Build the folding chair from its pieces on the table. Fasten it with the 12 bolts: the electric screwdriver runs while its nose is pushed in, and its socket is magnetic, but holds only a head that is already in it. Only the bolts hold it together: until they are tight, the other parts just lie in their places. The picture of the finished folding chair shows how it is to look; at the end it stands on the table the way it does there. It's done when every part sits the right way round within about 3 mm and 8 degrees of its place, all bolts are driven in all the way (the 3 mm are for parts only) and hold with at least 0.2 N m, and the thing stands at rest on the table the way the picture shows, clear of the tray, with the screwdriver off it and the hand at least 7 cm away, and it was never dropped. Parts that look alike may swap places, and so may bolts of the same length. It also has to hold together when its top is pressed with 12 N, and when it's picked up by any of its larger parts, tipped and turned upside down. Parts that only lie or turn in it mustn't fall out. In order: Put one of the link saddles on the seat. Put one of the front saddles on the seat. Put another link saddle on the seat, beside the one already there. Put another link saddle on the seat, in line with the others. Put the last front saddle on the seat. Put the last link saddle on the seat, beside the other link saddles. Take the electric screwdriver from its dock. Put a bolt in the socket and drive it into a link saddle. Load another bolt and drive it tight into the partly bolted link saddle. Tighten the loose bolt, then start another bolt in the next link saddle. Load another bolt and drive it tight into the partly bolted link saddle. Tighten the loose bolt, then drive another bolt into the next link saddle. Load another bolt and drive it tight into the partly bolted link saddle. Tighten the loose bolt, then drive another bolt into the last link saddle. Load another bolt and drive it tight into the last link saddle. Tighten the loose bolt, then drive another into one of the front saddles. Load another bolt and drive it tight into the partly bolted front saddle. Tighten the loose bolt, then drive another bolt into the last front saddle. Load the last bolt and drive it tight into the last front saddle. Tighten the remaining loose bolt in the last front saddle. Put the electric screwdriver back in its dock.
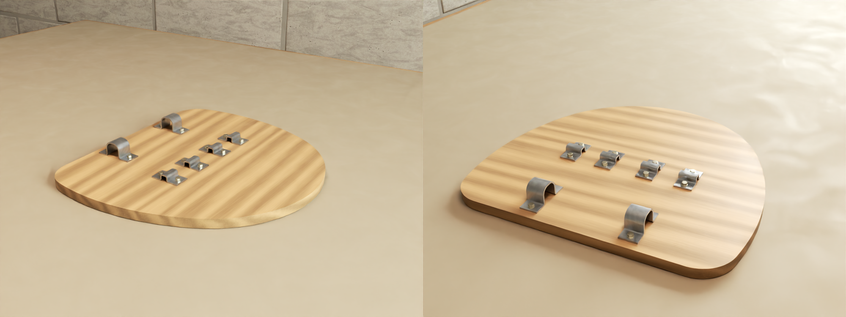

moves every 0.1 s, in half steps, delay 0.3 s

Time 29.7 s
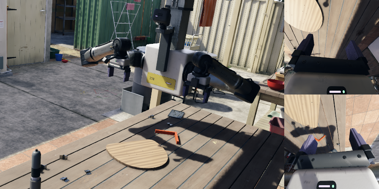C517 R484612663501600498417502556094e434600717 L579607606499600497582499442094e646598631

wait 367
R500498500 L500498500
R500492500 L500492500
R500482500 L500482500e500482500
R500474500 L500474500e502470501
R500468500e499466502 L500468500e502464501
R500464500e500462500 L500464500e500462500
R500452500e500452500 L500454500e500454500
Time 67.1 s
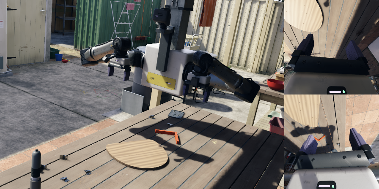C517 R484609663501600498417502556094e434597717 L580604606499600497582499442094e646594631

R500446500e500446500 L500448500e500446500
R500442500e500440500 L500442500e500440500
R500438500e500436500 L500436500e500436500
R500432500e500432500 L500432500e501432498
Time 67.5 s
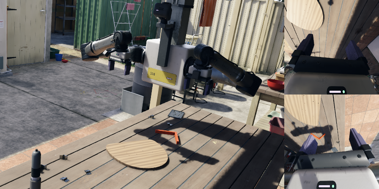C517 R484600663501600498417502556094e434587717 L580595606499600497582499442094e646584631

R498428499e498428499 L500428500e501428498
R500426500e498424499 L500426500e502424497
R500424500e497422498 L498424499e501422496
R500422500e497422498 L500422500e502420494
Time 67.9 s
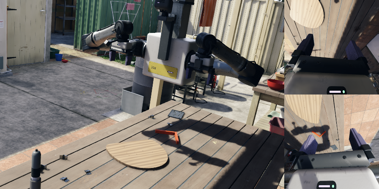C517 R484586663501600498417502556094e435573717 L580581606499600498582499442094e646570631

R500422500e495422496 L500420500e503420492
R500422500e494420495 L500422500e504420491
R500424500e492422494 L500424500e507420488
R500426500e489424491 L500426500e508422486
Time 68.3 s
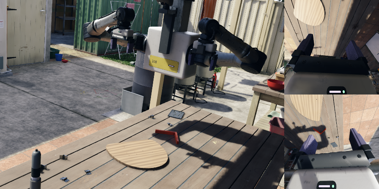C517 R484570663501600498417502556094e435556718 L579565606499600497582499442094e645554632

R500428500e487426490 L500428500e509424484
R500432500e486428489 L500432500e512426481
R500436500e484432488 L500438500e511430479
R500444500e483438487 L500444500e513436477
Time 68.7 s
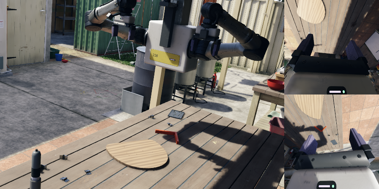C517 R484554663501600498417502556094e436541718 L580549606499600498582499442094e644538634

R500450500e481444485 L500450500e514442475
R500454500e481450485 L500454500e514446475
R500462500e479456484 L500462500e515454474
R500470500e481464485 L500470500e514462475
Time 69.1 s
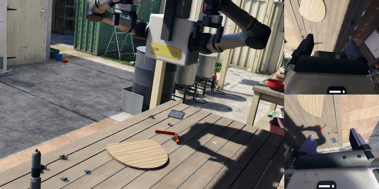C517 R484541663501600498417502556094e437528719 L579536606499600498582499442094e644526634

R500478500e481472485 L500478500e514470475
R500486500e483482487 L500486500e513478477
Re484490488 Le512488481
Re487496490 Le511494483
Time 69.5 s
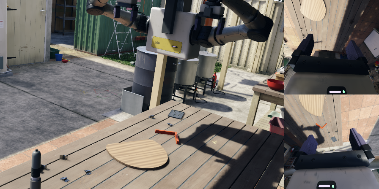C517 R484533663501600498417502556094e436521718 L579528606499600497582499442094e645519633

Re490498493 Le508498486
hold
hold
hold
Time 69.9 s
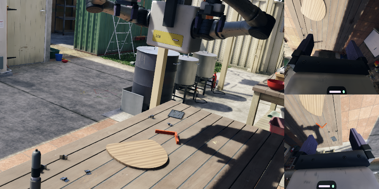C517 R484532663501600498417502556094e435520718 L579527606499600497582499442094e646517632

L500496500 B501500501
B502500505
B505500512
B509500519
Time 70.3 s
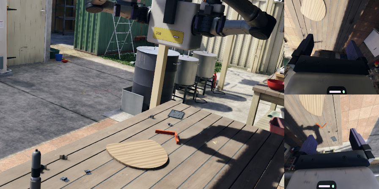C517 R484532663501600498417502556094e435520717 L580527606499600497582499442094e646517632

B513500526
B516500533
B519499539
B522498545
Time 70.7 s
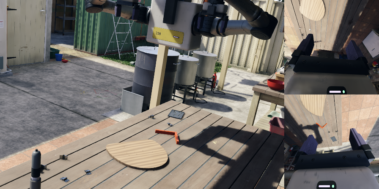C517 R486532658501600498415502552094e435520708 L584527604499600497584499446094e650517633

B525498551
B529496556
B533494561
B536492566
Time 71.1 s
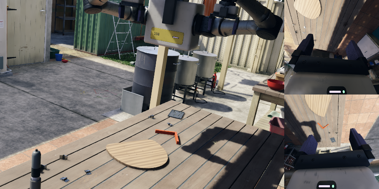C517 R493532643501600499409502542094e437520685 L597527602499600497590499456094e660517639

B539490570
B541487574
B543483577
B544480580
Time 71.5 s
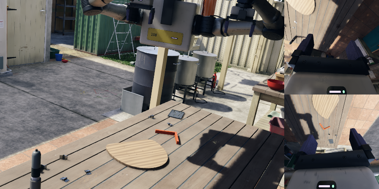C517 R505532621501600499403502524094e442520651 L615527600500600497597499474094e670517649

B545477582
B545473585
B545469586
B543466586
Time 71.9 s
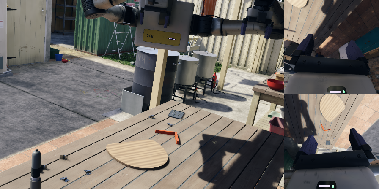C517 R521532598502600499400502501094e452520612 L633527603501600497600499497094e674517663

B541463586
B538461586
B535460585
B531459583
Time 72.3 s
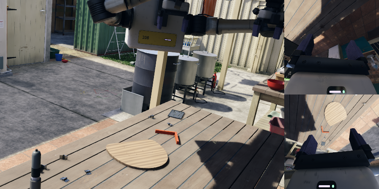C517 R539532579502600500403502476094e468520575 L646527612501600497597499522094e669517682

B527459581
B523459579
B519461576
B516463572
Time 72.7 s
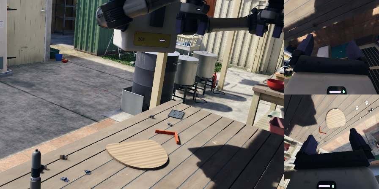C517 R555532569502600500412502452094e487520547 L651527627502600498589499546094e656517700

B513465568
B510467563
B507470558
B505474553
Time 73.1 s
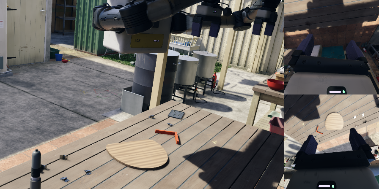C517 R568532566502600501425502434094e506520531 L648527645502600498576499565094e637517717

B504477548
B502480542
B501484535
B501487529
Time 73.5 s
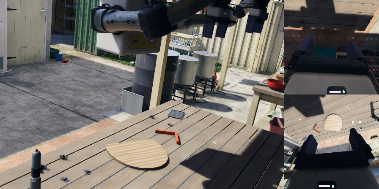C517 R576532569501600501437502422094e520520524 L642527659503600499564499576094e620517729

B500490522
B500493515
B500497508
hold
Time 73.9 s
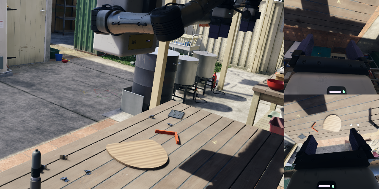C517 R581532572502600501445502416094e528520522 L637527669503600499556499583094e609517735

hold
hold
hold
hold
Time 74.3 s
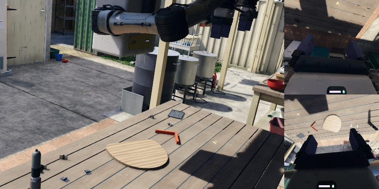C517 R581532573501600501447502415094e529520522 L636527671503600499555499584094e607517736

hold
hold
hold
hold
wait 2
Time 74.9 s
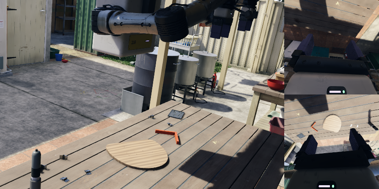C517 R581532573502600501447502415094e529520522 L636527671503600499555499584094e607517736

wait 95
R498502499500500500460 L499502502500500500460
R493510500500494500460e489494491 L494510505500506500460e493498512
R483524499500488500460e479488481 L486522512500512500460
R466542499500478500500e465490470 L476538522500522500460
R452560496500470500460e452492464 L468556528500532500460
R442576496500464500460e445490460 L458570538500540500463e463530555
R437582497500460500467e446502461 L452576544500546500500
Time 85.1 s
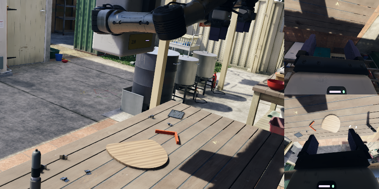C517 R578537573502600501455502411078e525518519 L633531674503600499562499578074e605518741

R434586497502456501500 L449582547500548500500
R432590496502456501500 L451584548502548501500
R430588497502456501500 L450578550500548500500
R432586496500456500500e455548473 L450576550499548502500
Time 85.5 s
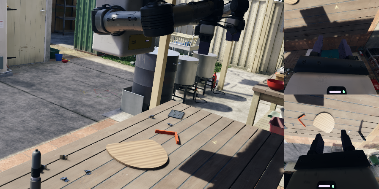C517 R565554571501600501483501402042e514520511 L624547683503600498584499554038e596525753

R438588495499456502500 L452580549500548503500
R448590493499456502500 L461584548500548500500
R457596490500456500500 L470588550500550500500
R464602488500454500500 L474592553500550500500
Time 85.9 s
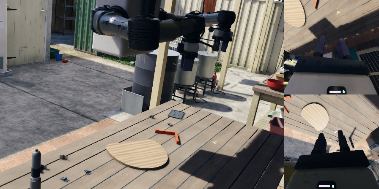C517 R550573570501600501516501401036e504532505 L614565693501600498598500521037e583530765

R468604486500456500500 L478594551500548500500
R468604486500458500500 L478594551500546500500
R464602485500460500500 L475592552500546500500
R458598486500460500500 L468590551501544498500e455498519
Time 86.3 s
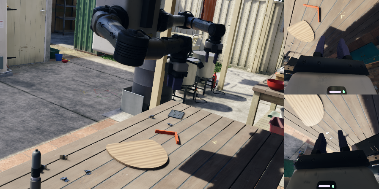C517 R543594567500600502547501412036e496544502 L609584704500600497599499485037e570531773

R451596488500462500500 L460588550501544498500
R446592489500464500500e452536501 L454584548500542500500
R442586493500464500500 L449578544500542500500e471490511
R437584497500464500500 L444578540500544500500
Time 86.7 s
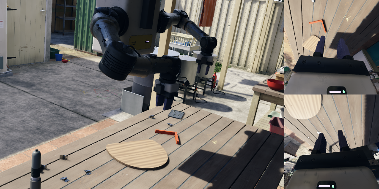C517 R534616564499600502571502430036e486556501 L603604714499600498588499453037e561531777

R427580500500464500500 L432576539500544500500
R424572500500464500500 L425572538500544500500
R420572502500462500500 L426570537500546500500e494494501
R415568503500462500500e454514505 L428570538500548500500
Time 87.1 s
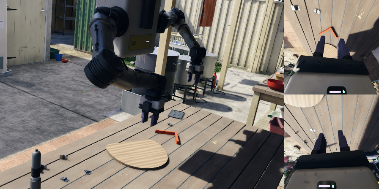C517 R521634563499600501587502451036e476562502 L591621723498600498569500428037e556528779

R407562507500460500500 L430572539500548500500
R406556508500458500500 L435572539500550500500e559504479
R407560509500456500500e456520509 L441576541501550498500
R414562507500454500500e447526513 L446576544500550500500e565534471
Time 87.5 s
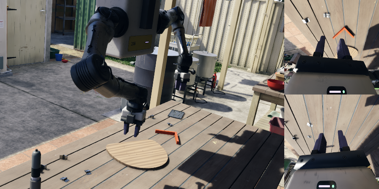C517 R503649563499600501598501478036e466566503 L576636730498600498540499408037e559527778

R421570505500454500500 L449580544500548500500
R429574501500456500500e458530518 L446582544502548501500
R431582498500456500500 L449584544500548500500e544576468
R430582497500458500500e465534523 L446580544500550500500e526580472
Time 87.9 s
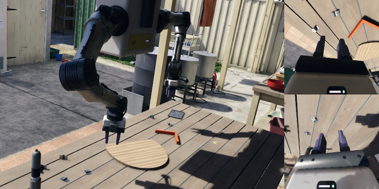C517 R485662565498600500599501512036e456570505 L564653739497600499504500400037e572534772

R440576497500462500500 L448580545500550500500
R448568498500466500500 L445590549500552500500
R464552498500474500500 L447582540500546500500
R474530501500484500500 L463558535501536498500
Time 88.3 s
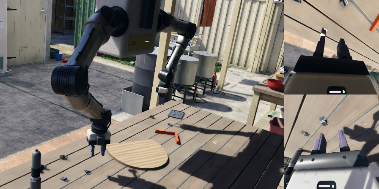C517 R472680565498600500591502542036e449578510 L554669748498600501469500405037e579549766

R489516501 L472542527500526500500
L482526517500516500500
R501500498500500500500 L493512510503508500500
L499504504
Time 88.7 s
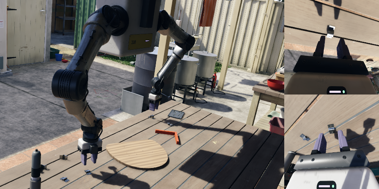C517 R466688565499600500584501554036e450582512 L544684755498600501444499417037e577565762

L500500500500500500500
hold
hold
hold
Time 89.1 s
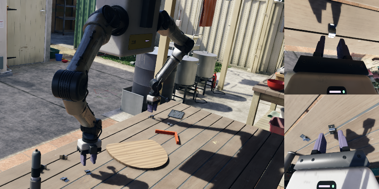C517 R466688565499600500584501554036e450582512 L543685756498600502441500419037e577567761

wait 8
R499502502
R499510502
R500520503
R502530504
R499534504
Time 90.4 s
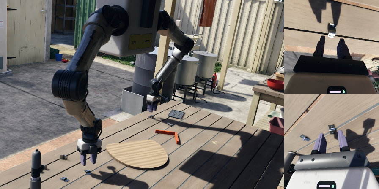C517 R466688565499600500584501554036e450582513 L543685756498600501441500419037e577567761

R498534503
R499530502
R501520498
R501510498
